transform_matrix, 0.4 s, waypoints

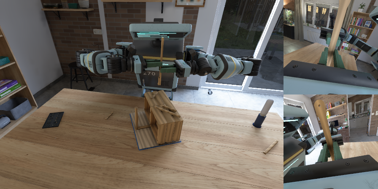R 463 51 1200, -34 94 -1, 94 34 0, 17. L 458 67 1168, 34 -94 0, -94 -34 -1, 19. Base. Camera 1154 114 1468, -82 -18 -54, -21 98 0
right matrix: -0.006 0.942 -0.337 0.463 0.005 0.337 0.942 0.051 1.000 0.004 -0.007 1.200; gripper: 0.017
left matrix: -0.005 -0.941 0.337 0.458 -0.003 -0.337 -0.941 0.067 1.000 -0.006 -0.001 1.168; gripper: 0.019
base: 0.000 0.000 0.000

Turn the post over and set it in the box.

right matrix: -0.005 0.941 -0.338 0.463 0.005 0.338 0.941 0.051 1.000 0.003 -0.007 1.200; gripper: 0.013
left matrix: -0.005 -0.941 0.339 0.458 -0.002 -0.339 -0.941 0.066 1.000 -0.005 -0.001 1.168; gripper: 0.013
